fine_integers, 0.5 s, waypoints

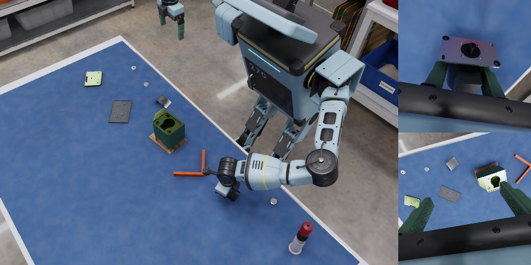R 341 -326 479, 0 0 -100, 0 100 0, 110. L 476 201 75, -16 -8 -98, -94 -29 18, 48. Base. Camera 1016 677 1329, -40 -48 -78, -78 63 1
34107,-32635,47892,-7,-31372,-5,11000,47585,20086,7518,24051,-17619,-1255,4804,0,0,0

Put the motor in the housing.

34093,-32658,47881,-6,-31371,0,11000,47517,19774,8263,20543,-18163,1481,3807,1,0,0
